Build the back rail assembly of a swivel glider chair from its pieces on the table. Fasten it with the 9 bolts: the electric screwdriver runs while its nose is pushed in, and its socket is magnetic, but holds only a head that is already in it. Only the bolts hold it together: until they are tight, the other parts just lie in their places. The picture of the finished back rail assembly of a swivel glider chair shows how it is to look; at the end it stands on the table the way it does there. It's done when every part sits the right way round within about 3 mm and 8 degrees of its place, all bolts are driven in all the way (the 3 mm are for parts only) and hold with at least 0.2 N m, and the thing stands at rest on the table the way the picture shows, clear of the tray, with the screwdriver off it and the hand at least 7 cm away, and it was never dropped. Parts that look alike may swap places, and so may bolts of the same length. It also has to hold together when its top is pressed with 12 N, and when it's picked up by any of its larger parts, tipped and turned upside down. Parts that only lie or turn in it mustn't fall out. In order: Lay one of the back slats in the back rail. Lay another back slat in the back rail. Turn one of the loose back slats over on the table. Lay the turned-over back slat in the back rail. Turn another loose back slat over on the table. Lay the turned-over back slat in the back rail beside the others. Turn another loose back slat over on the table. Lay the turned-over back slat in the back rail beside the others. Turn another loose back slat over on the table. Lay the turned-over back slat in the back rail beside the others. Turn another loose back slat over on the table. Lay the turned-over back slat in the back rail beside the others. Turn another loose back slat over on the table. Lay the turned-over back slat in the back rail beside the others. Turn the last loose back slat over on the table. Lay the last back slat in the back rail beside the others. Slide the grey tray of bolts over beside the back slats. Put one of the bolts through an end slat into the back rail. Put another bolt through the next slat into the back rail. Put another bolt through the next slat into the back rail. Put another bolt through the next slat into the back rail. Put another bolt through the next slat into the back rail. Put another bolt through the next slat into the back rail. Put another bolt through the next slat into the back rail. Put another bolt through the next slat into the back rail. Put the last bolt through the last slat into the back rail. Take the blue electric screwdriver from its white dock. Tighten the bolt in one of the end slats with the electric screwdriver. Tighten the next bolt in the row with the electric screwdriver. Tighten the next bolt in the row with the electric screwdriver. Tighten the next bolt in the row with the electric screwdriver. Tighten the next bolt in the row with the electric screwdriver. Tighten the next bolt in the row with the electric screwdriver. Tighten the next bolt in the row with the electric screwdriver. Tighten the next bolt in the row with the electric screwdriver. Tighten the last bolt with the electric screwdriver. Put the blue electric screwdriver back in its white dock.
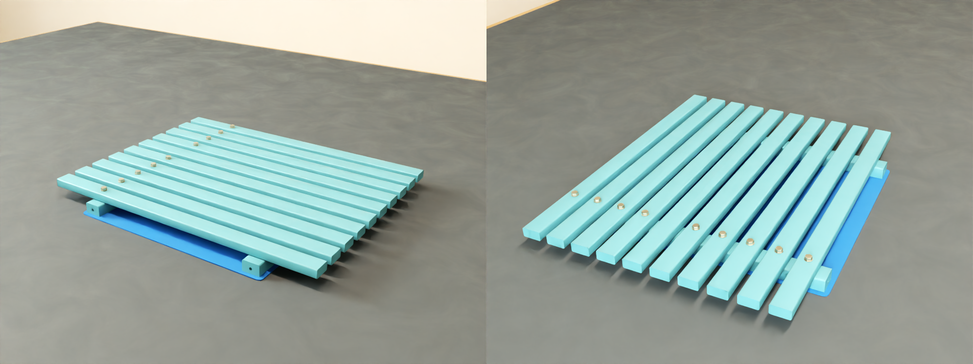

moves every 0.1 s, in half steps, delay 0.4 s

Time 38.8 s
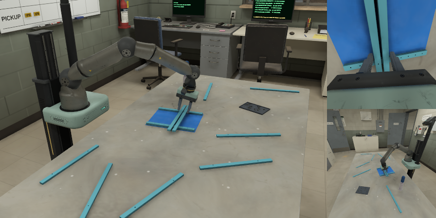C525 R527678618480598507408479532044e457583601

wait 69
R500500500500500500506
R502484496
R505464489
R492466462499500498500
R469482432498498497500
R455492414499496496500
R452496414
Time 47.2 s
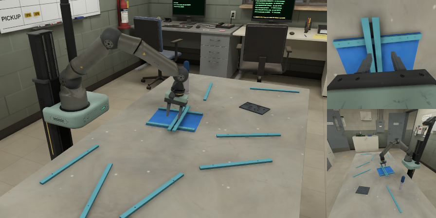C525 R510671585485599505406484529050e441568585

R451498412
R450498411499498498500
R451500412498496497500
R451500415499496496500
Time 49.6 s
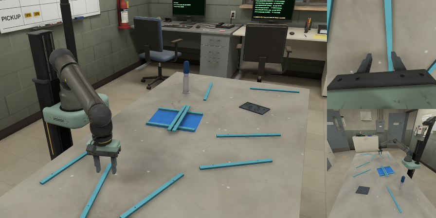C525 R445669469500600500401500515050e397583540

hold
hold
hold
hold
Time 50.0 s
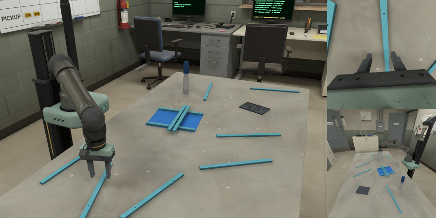C525 R442669464500600500401500515050e397586538

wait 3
B500495500
B500482500
B500468500
B500463500
B500471500
B500486500
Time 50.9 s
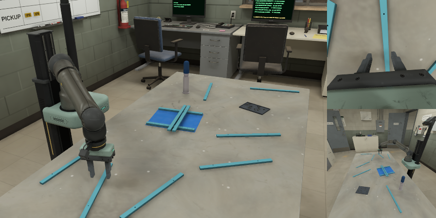C525 R442669464500600500401500515050e397586538

hold
hold
hold
hold
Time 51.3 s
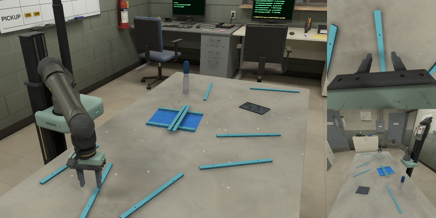C525 R436670450500600500401500515050e390586525

hold
hold
hold
hold
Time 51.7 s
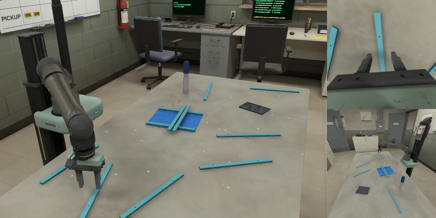C525 R436669450500600500401500515050e390586525

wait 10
R501514494
R502530489
R501542487
R501546487
R501540490
R501530497
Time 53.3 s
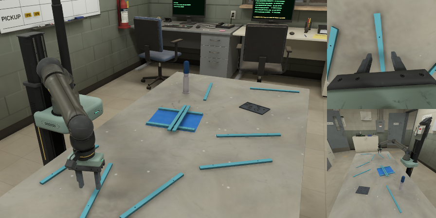C525 R436670450500600500401500515050e390587524

R498520501
R498514501
hold
R499500498
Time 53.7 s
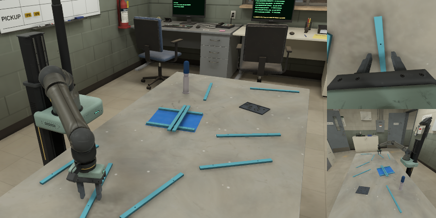C525 R436680447500600500401500515050e392594522

R499500498500500500461
R500500500
hold
hold
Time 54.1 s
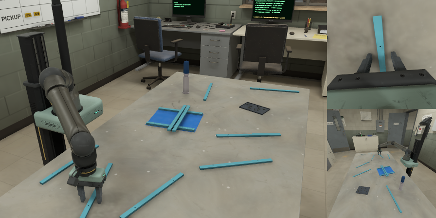C525 R436683447500600500401500515050e392595521

hold
hold
hold
hold
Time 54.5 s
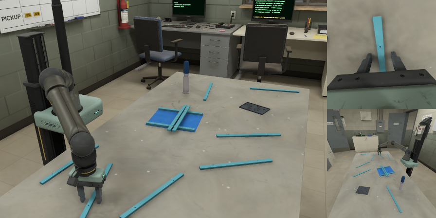C525 R436683447500600500401500515044e392595521

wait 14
R500492500
R502472503500502500500
R506458516500508500500
R517460539500520500500
R526470557500530500500
R530480567500536500500
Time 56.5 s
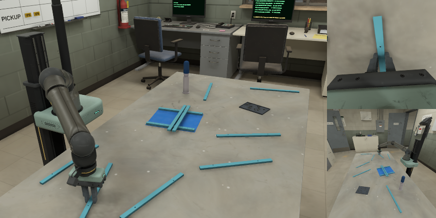C525 R436682447500600500401500515017e392595521

R531488568503536501500
R534488569503536501500
R534488569500536500500
R530490571500536500500
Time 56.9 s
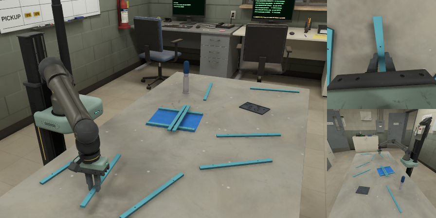C525 R440674455500600499404501529017e392584526

R529492569500538500500
R530494567500538500500
R533494567503536501500
R531494568503536501500
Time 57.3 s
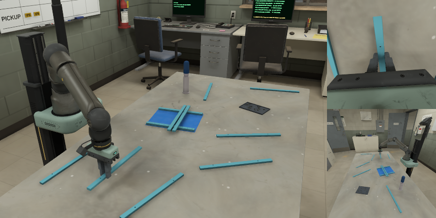C525 R447672470500600499416500555017e396573534

R529496569500536500500
R531496568500536500500
R531498568500536500500
R531500568500536500500
